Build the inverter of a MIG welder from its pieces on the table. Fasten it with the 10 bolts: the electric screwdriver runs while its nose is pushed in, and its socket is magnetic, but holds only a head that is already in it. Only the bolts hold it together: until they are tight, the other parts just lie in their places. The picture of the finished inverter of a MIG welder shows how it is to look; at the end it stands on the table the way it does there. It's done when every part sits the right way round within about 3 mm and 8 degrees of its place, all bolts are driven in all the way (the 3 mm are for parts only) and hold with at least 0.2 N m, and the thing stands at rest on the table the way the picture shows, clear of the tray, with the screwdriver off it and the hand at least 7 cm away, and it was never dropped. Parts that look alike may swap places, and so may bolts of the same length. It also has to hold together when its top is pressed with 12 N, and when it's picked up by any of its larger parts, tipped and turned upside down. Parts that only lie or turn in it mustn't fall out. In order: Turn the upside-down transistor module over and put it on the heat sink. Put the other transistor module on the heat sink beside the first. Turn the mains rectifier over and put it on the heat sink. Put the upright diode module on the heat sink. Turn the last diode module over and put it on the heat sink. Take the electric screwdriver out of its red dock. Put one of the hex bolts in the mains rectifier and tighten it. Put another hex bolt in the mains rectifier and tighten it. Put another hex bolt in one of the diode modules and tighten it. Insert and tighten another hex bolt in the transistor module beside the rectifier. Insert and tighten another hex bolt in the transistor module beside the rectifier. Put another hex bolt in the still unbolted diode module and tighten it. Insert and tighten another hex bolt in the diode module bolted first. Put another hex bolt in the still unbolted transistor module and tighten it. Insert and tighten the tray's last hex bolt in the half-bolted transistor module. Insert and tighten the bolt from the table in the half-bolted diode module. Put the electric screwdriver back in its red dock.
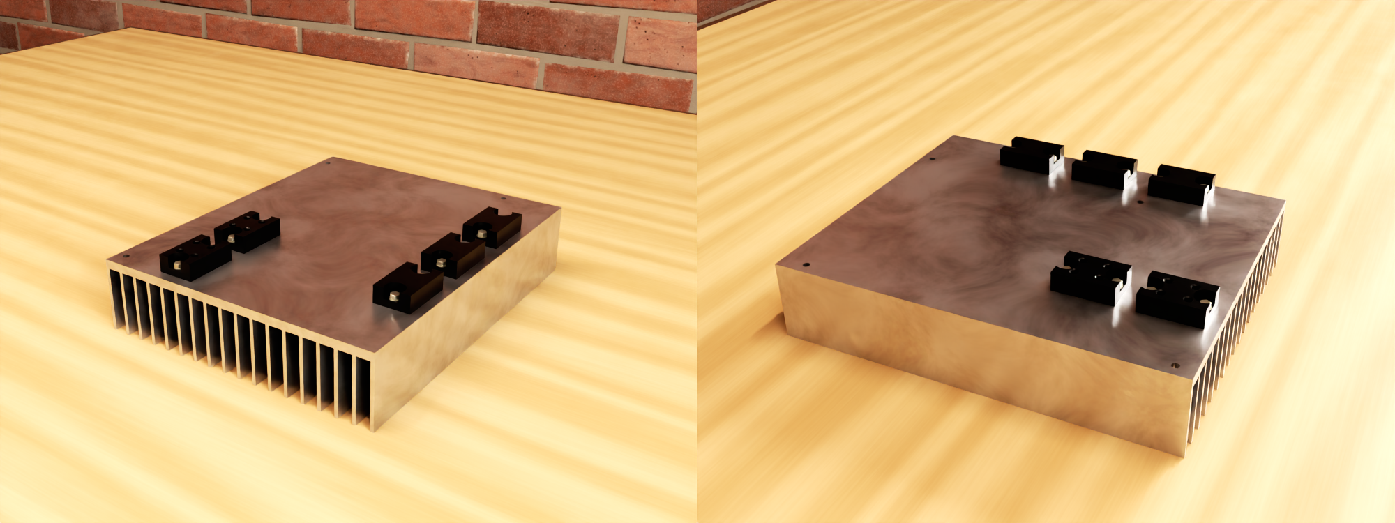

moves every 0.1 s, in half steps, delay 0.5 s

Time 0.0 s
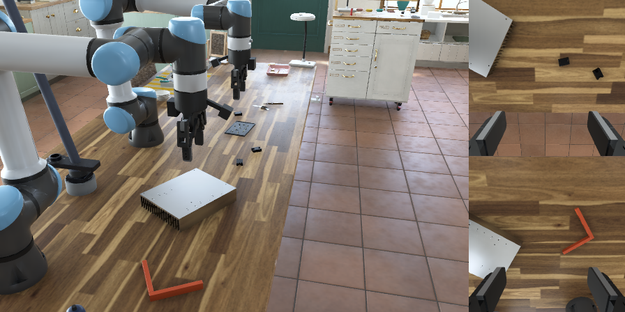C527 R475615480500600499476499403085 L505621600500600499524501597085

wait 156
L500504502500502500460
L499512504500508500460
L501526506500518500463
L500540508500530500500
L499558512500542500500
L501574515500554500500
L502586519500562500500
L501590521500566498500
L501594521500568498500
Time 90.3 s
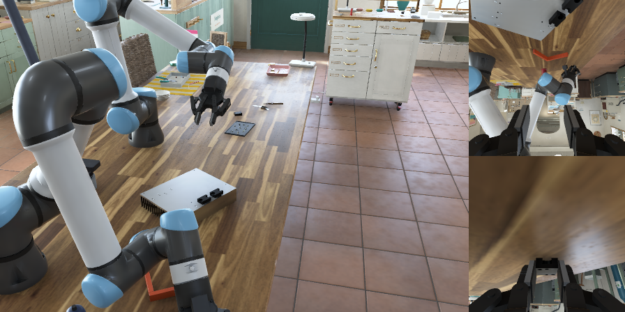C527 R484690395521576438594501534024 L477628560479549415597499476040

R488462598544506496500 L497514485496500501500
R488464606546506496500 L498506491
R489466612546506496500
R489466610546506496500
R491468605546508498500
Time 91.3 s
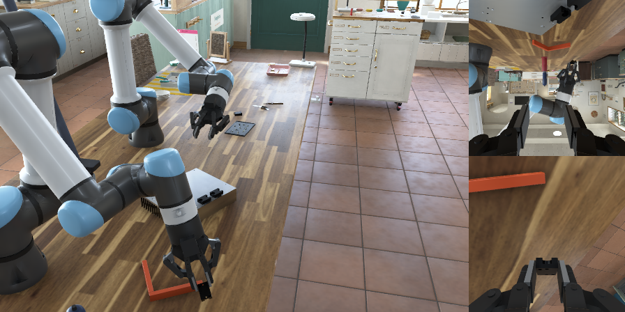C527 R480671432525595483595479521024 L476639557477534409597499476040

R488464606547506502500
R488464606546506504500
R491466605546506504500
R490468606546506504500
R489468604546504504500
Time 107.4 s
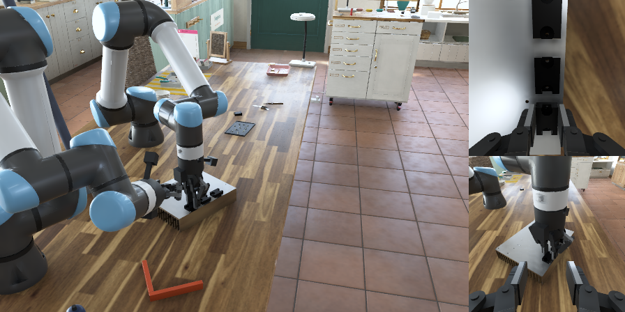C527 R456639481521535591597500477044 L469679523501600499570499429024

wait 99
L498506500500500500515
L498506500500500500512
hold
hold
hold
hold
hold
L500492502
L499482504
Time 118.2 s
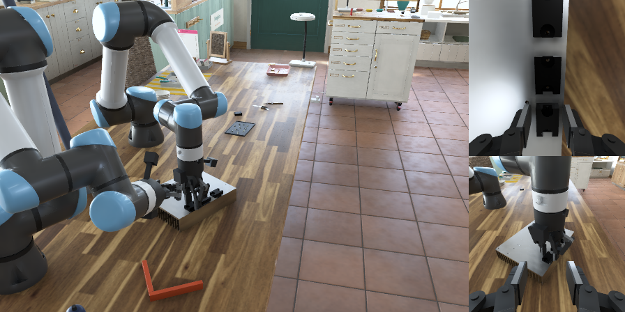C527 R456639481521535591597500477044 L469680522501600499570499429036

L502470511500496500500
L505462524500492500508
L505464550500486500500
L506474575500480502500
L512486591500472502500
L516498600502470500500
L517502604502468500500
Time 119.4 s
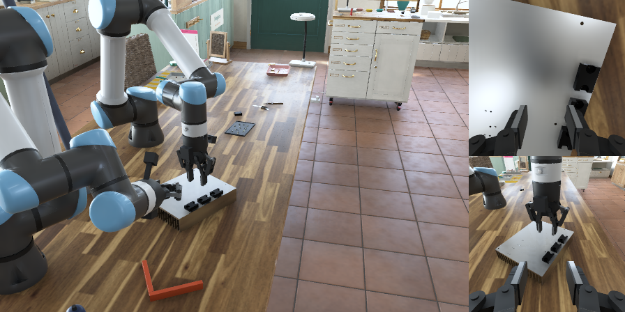C527 R456639481521535591597500477044 L471670544500600499584499446044

L511500607502468500500
L510500603502468500500
L514504604502468500500
L515506606504468501500
L515506604504468501500
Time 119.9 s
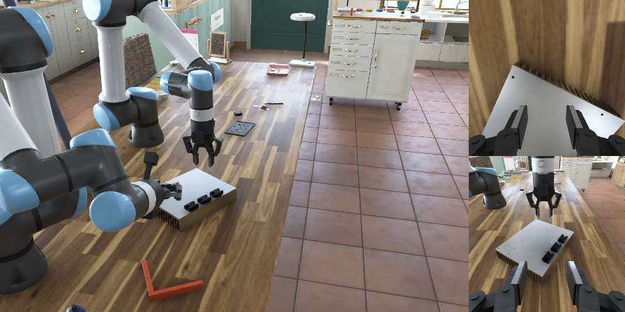C527 R456639481521535591597500477044 L475670573501600498596499474044

L515506604502468500500
L515506606502468500500
L511504607502468498500
L502504607502468498500
L495502605504468501500
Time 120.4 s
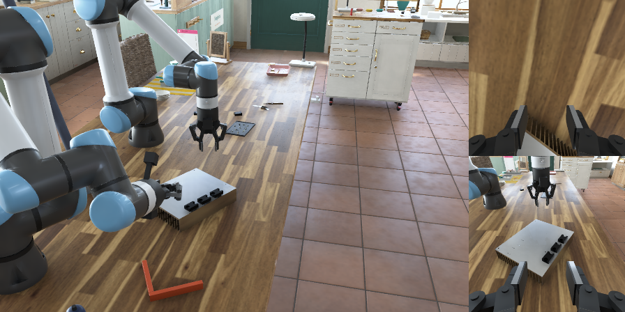C527 R456639481521535591597500477044 L479670602501600498600500504044

L487502602504468501500
L483502603502468500500
L483502601502468500500
L484500599504468501500
L481504600504468501500
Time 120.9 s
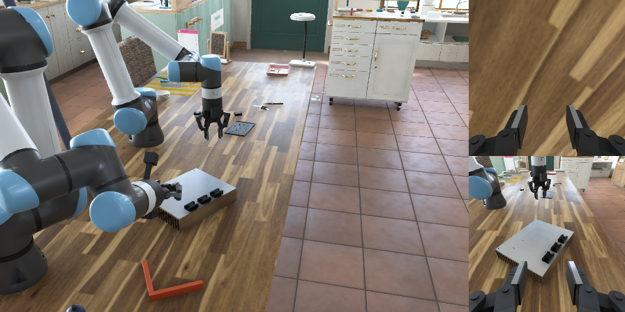C527 R456639481521535591597500477044 L482672631501600498594499534044

L481506604502468500500
L480506606502468502500
L480502608502468502500
L478500608504468501500
L476500605504468501500
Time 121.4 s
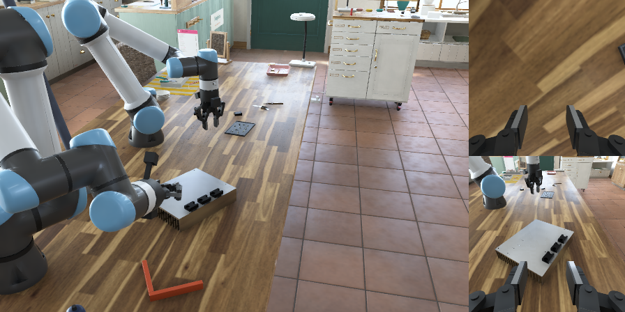C527 R456639481521535591597500477044 L478672658501600499580500560044

L476500605502468500500
L478498608502468500500
L480496606502468502500
L480496606502468502500
L480500608502468500500
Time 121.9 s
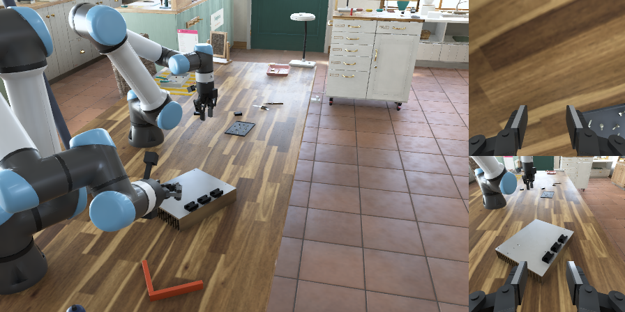C527 R456639481521536591597500477044 L472674687501600499558500581044

L483502605504468501500
L482506598502470500500
L482510588502474500500
L484512570502480500500
L487514550502486500500
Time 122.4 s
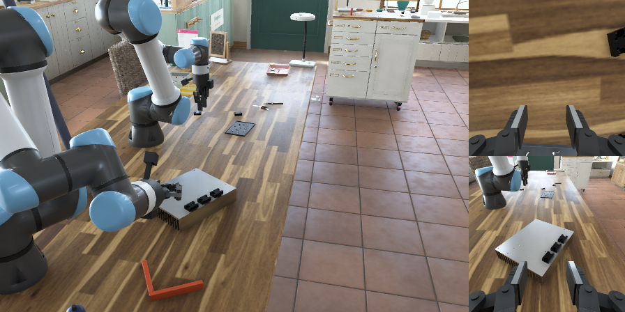C527 R456639481521535591597500477044 L466673715501600499531501595044

L493514529504492501500
L498514510
L500510502
L500504502500500500500
L500500500
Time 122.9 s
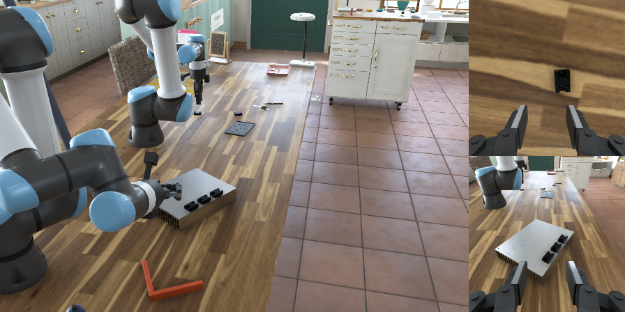C527 R456639481521535591597500477044 L461675739501600499506501600044

hold
hold
hold
hold
hold
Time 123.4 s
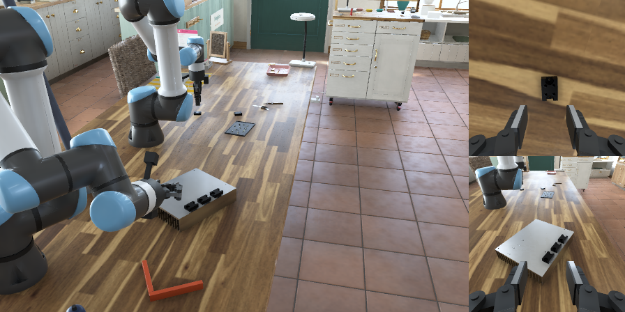C527 R456639481521535591597500477044 L460678743501600500503500600044

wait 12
L500500500500500500496
L498506502
L496514501500498500500
L495530503500496500500
L493542505500496500500
L493546505500496500500
L495542505
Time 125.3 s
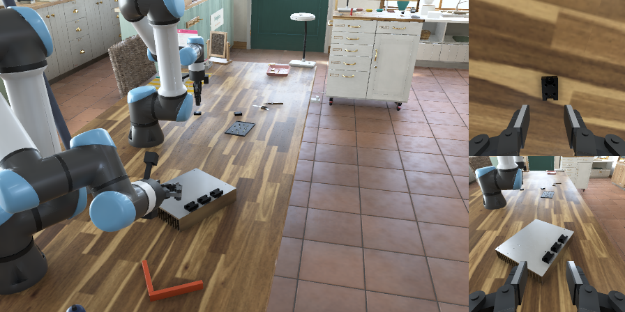C527 R456639481521535591597500477044 L460678743501600500503500600040

L498530502
L500518500
L502508500
hold
hold
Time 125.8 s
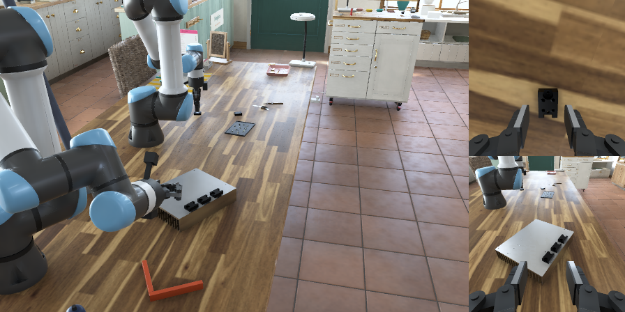C527 R456639481521535591597500477044 L458688744501600500500500600040

L500500500500500500474
hold
hold
hold
hold
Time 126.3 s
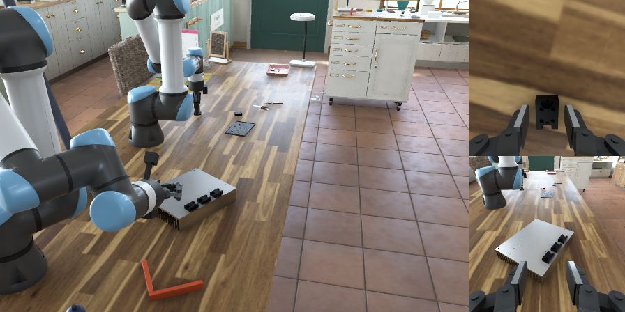C527 R456639481521535591597500477044 L458691744501600500499500600040

hold
hold
hold
hold
hold
hold
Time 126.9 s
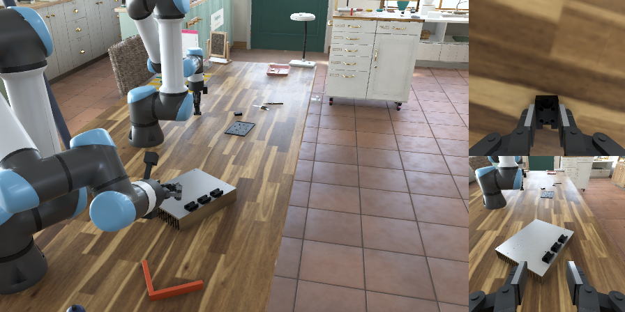C527 R456639481521535591597500477044 L458691744501600500499500600024

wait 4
R501500506 L498492498
R501498515 L499484496
R504494528498500500500 L501470488498502500500
R511492541496500501500 L501458476496504501500
R517490561496500501500 L501458451489506504500
R518486576494500501500 L500464426485508505500
R517484588494502501500 L503470406481510504500
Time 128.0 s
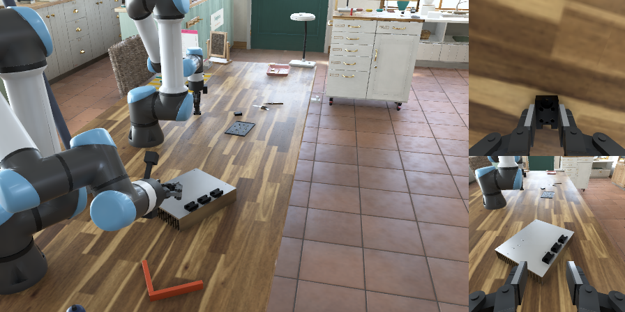C527 R456639482521535591597500477044 L458690744501600500499500600024

R518488594493502503500 L505472397477512503500
R519488597491502502500 L508472391476514505500
R521486597492502500500 L511470390476514505500
R523482597492502500500 L512470392475512503500
R523478599494504501500 L515468397473512500500
